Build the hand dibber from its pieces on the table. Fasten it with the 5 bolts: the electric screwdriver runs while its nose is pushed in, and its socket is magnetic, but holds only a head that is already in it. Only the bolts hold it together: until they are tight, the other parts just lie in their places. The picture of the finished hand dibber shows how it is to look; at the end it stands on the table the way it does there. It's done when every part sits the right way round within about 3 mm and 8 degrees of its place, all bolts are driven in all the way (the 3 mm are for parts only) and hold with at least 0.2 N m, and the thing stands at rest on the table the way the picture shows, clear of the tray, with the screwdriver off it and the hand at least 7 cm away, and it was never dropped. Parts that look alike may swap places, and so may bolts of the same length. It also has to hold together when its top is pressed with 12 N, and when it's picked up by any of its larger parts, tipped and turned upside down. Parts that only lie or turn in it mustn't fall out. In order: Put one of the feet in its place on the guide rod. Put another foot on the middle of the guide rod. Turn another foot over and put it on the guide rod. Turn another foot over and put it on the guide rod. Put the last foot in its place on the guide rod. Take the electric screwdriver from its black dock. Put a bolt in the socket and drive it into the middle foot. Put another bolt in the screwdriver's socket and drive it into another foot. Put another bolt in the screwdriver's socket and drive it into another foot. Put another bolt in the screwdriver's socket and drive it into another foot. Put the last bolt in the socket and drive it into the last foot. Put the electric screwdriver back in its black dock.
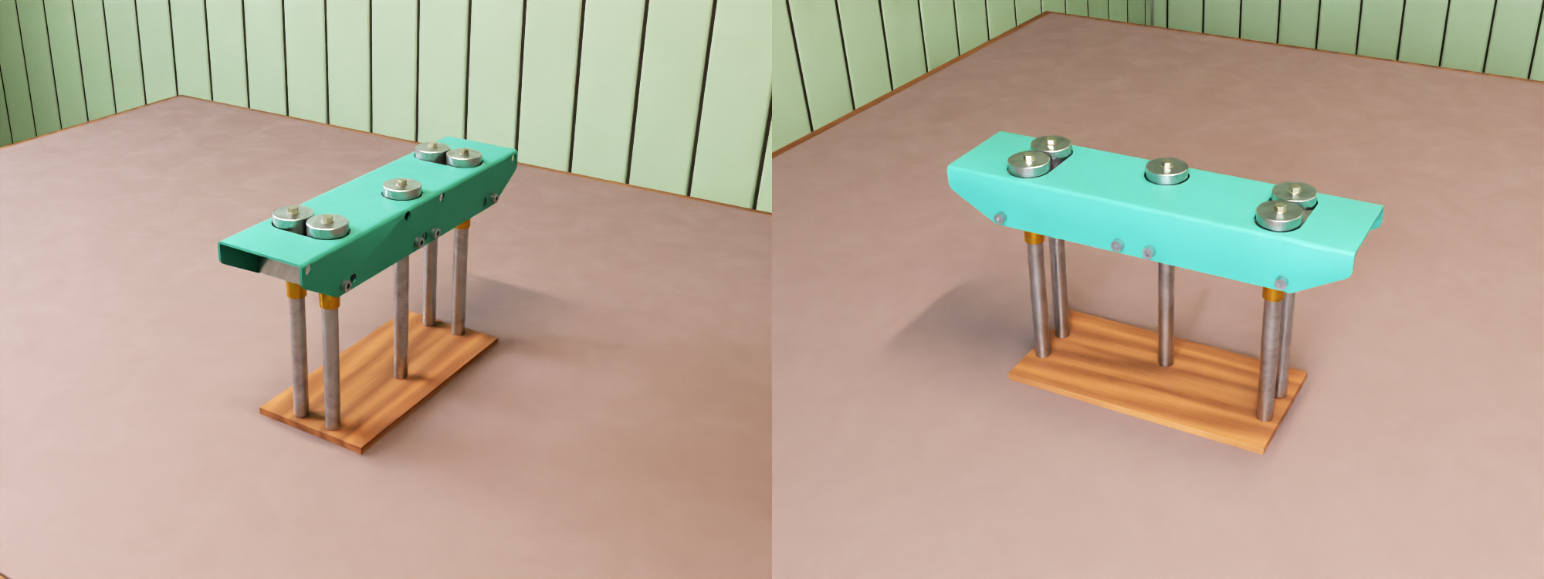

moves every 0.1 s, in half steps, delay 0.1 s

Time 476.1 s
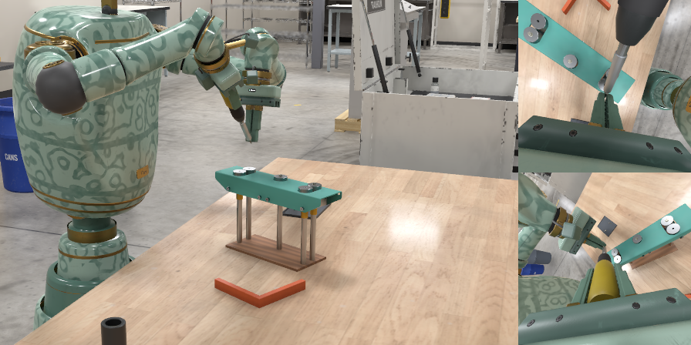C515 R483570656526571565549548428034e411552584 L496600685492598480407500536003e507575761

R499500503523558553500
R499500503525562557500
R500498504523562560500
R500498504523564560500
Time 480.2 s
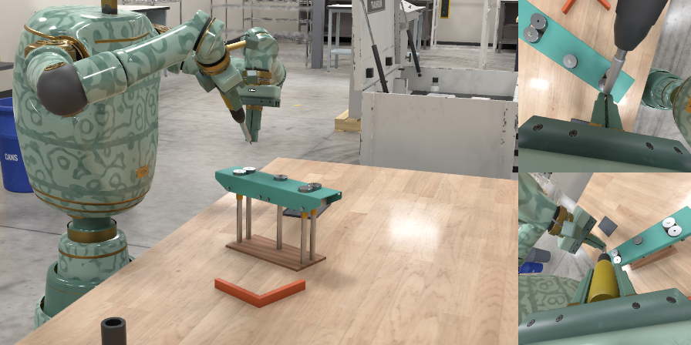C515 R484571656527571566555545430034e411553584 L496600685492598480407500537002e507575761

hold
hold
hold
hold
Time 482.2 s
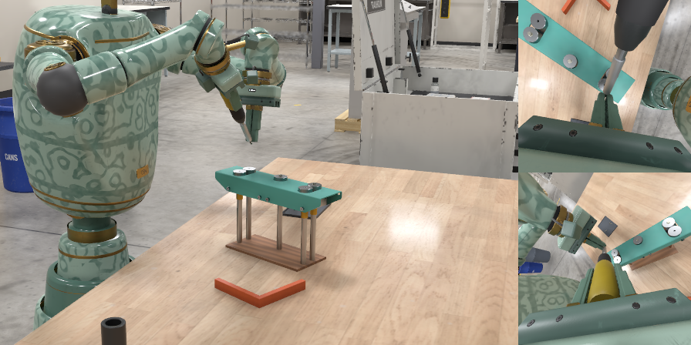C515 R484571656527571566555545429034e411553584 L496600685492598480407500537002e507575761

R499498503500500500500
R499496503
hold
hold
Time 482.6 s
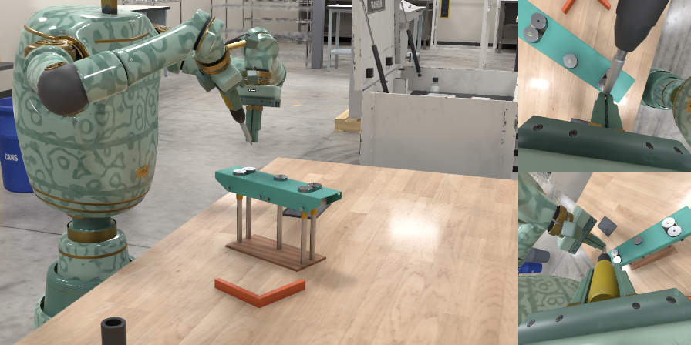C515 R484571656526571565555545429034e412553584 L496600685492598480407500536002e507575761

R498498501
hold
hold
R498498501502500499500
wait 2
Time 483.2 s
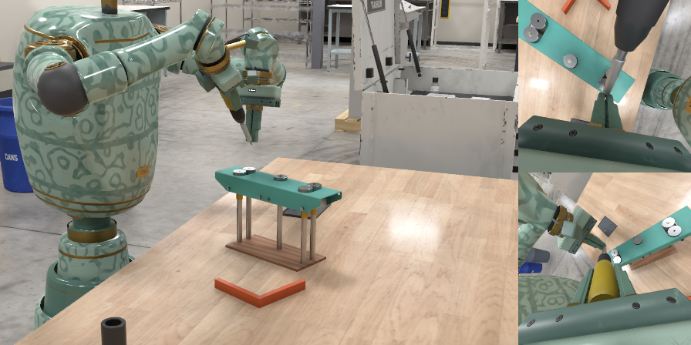C515 R484571656527571565555545429034e411553584 L496600685492598480407500536002e507575761

hold
hold
hold
hold
hold
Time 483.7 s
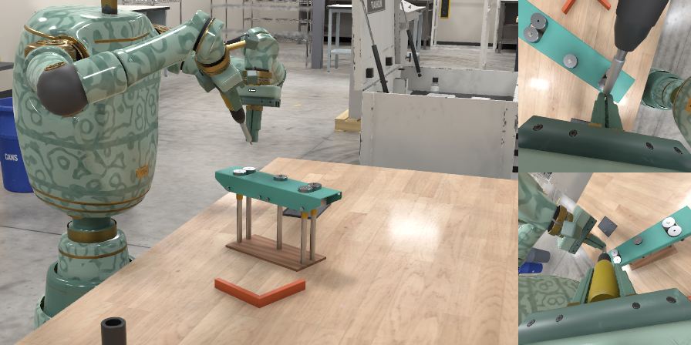C515 R484571656527571566555545429034e411553584 L496600685492598480407500536002e507575761

hold
hold
hold
R498496501
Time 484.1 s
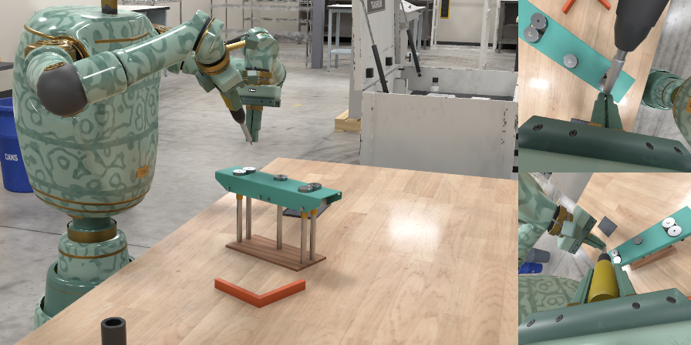C515 R484571656527571566555545429034e411553584 L496600685492598480407500536002e507575761

hold
hold
hold
hold
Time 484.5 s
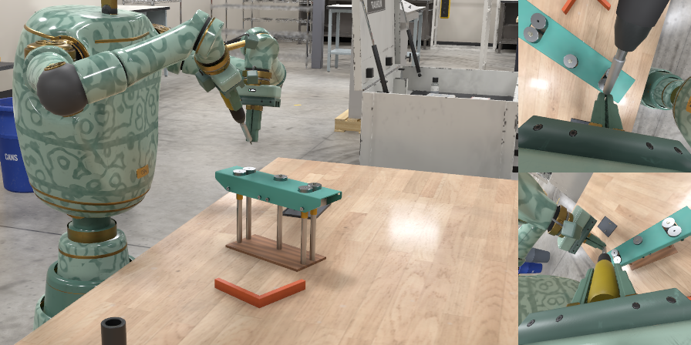C515 R484571656527571565555545429034e411553584 L496600685492598479407500536002e507575761

hold
hold
hold
hold
hold
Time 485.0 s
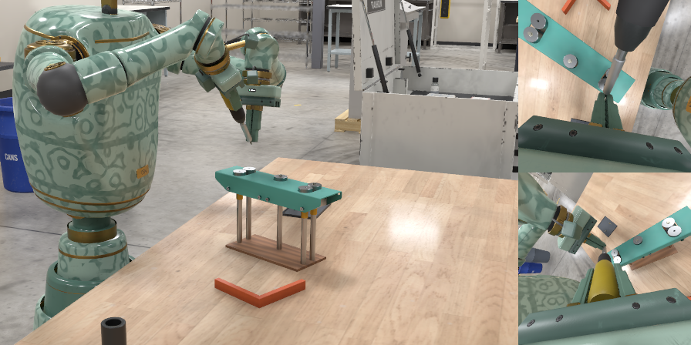C515 R484571656527571565555545429034e411553584 L496600685492598480407500537002e507575761

hold
hold
hold
hold
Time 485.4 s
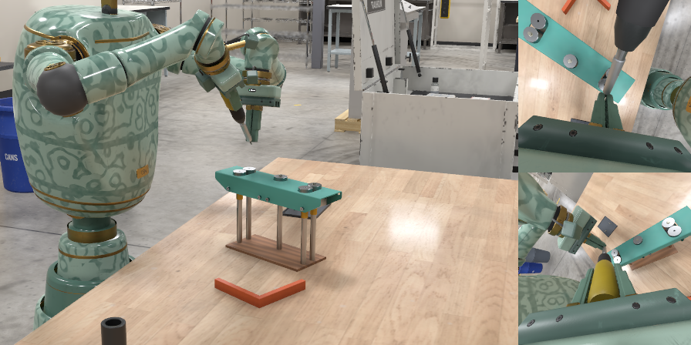C515 R484571656527571566555545429034e411553584 L496600685492598480407500536002e507575761

hold
hold
hold
hold
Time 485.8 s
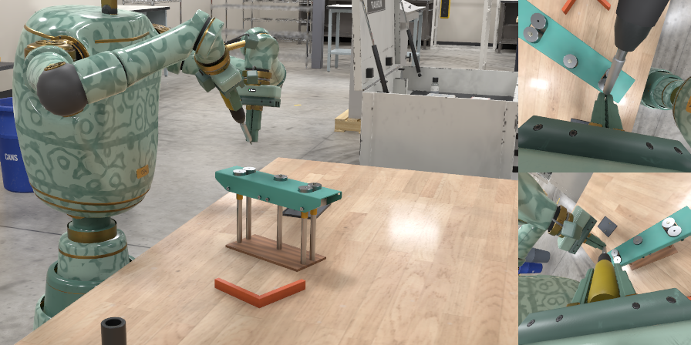C515 R484571656527571565555545429034e411553584 L496600685492598480407500537002e507575761

hold
hold
hold
hold
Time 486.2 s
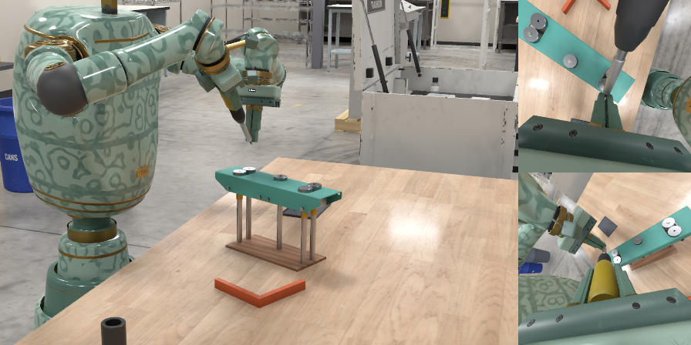C515 R484571656527571566555545429034e411553584 L496600685492598480407500536002e507575761

hold
hold
hold
hold
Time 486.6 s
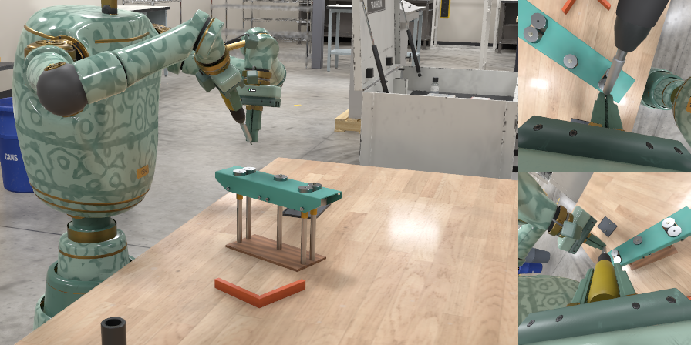C515 R484571656527571565555545429034e411553584 L496600685492598480407500536002e507575761

R498498501503498501500
hold
L500502500500500500514
L498500501500500500513
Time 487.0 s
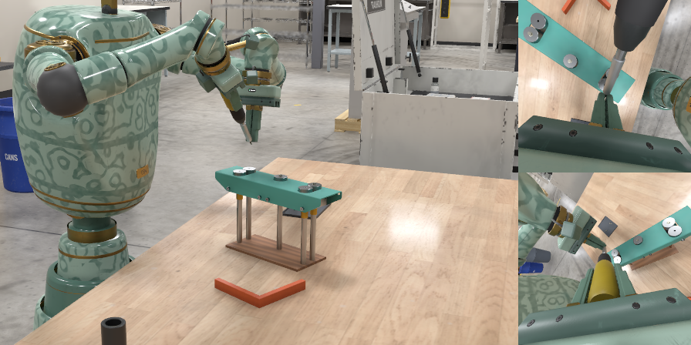C515 R484571656526570566555545430034e411553584 L496600685492598480407500537002e507575761

L498500501
hold
hold
hold
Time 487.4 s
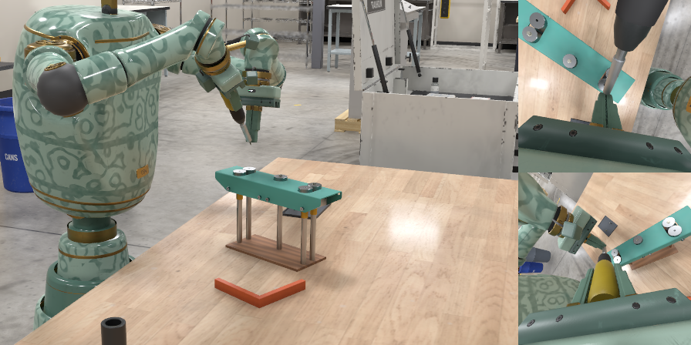C515 R484571656526571566555545430034e412553584 L496600685492598480407500537011e507575761

hold
L501496502
R500496500499502498500 L501494504
L504486511
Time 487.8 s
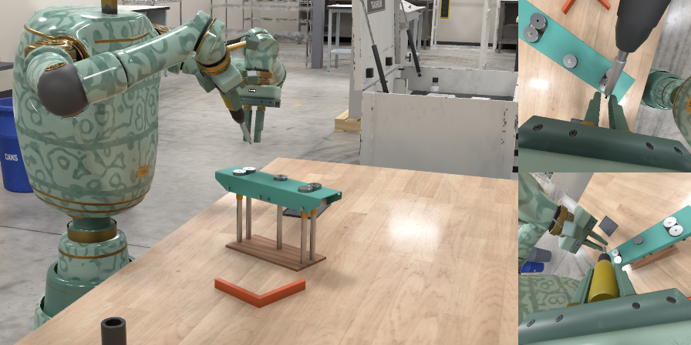C515 R484571656526570566555546430034e412553584 L496600685492598480407500537015e507575761

R503494497496500501500 L508478520500498500511
R518492491489498504500 L514484531503494503500
R536492484479498506500 L521498543508490503500
R558494479468498511500 L528524554515486505500
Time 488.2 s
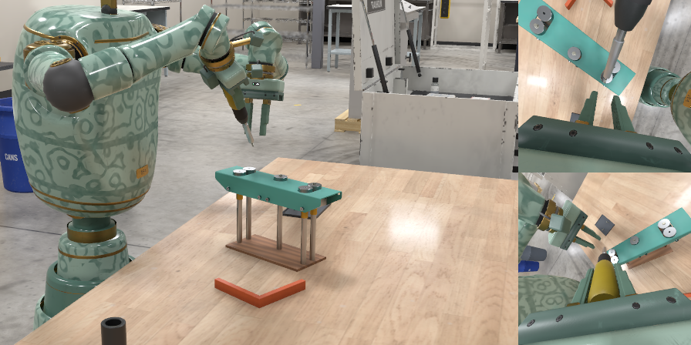C515 R486570655524575561554542427034e414552585 L499597690492598481406499533026e508572765

R576494474458498512500 L530546559521480505500e500506539
R586496473452496515500 L534558564524476506500
R591496469450496515500 L536562565526474505500
R591492469452496515500 L539562566525474503500
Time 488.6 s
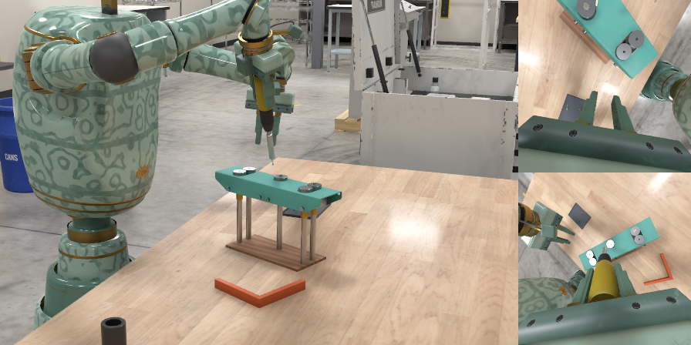C515 R503570648513593535553523418034e433541596 L506607704490599495402491517026e508572774

R585490471454496514500 L536562565524474501500
R568494476461498511500 L535564566526474501500e493516526
R549502483471498507500 L536562565525474499500
R527504487484498502500 L536562563526474496500
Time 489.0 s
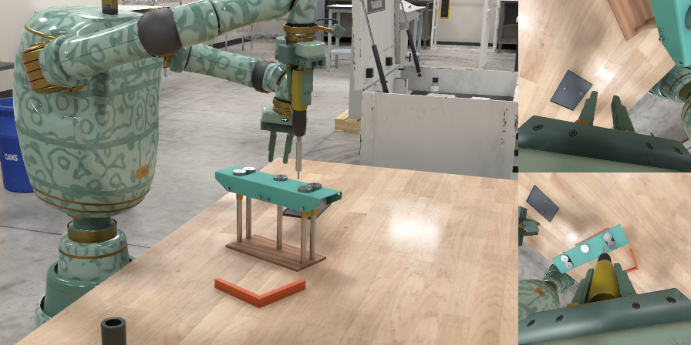C515 R520569643502600505554503416034e451531618 L514621718487599512401488496026e507574780

R510502494494500500500 L535560561526474496500
L532562560526476496500
L533564562526476494500
L531564557523478493500e490530502
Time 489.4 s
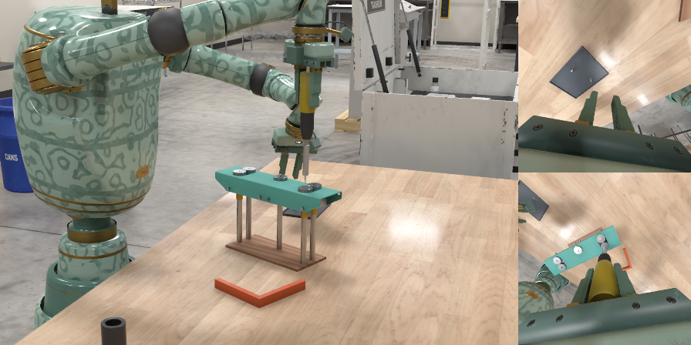C515 R523570641501600500554500416034e455531625 L522635731486595528403493475026e506577783

L527560547517484495500
L518550529511490496500
L508540514
L500524504501498497500
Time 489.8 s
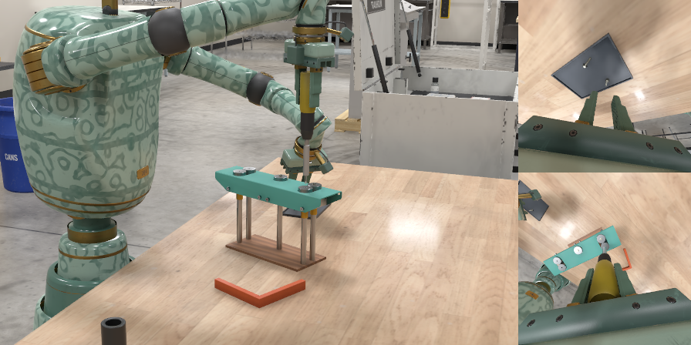C515 R523570641501600500554500416034e455531625 L527647740485591538407500464026e504583783

L498512501
hold
hold
hold
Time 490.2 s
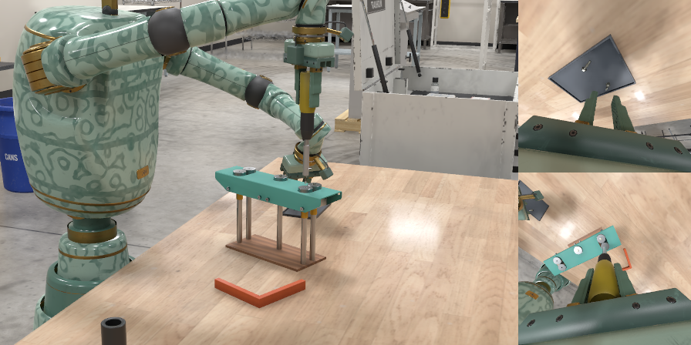C515 R523570641501600500554500416034e455531625 L527650740485591538407500463026e503586782

hold
hold
hold
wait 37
R498500501
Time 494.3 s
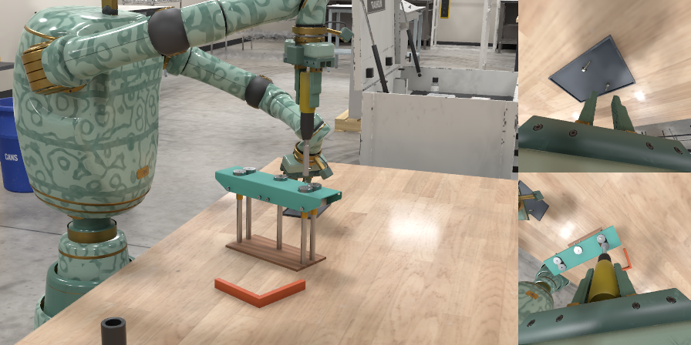C515 R523570641501600500554500416034e455531625 L527650740485591538407500463026e503586782

R499504498
R499506496
hold
R497500499
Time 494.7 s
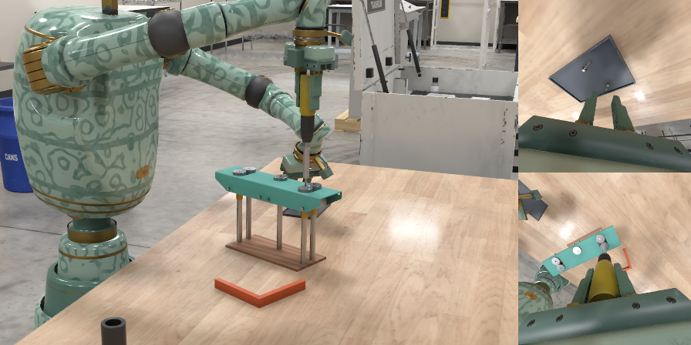C515 R523571641501600500554500416034e455532624 L527650740485591538407500463026e503586782

R498500501
hold
R500498500
hold
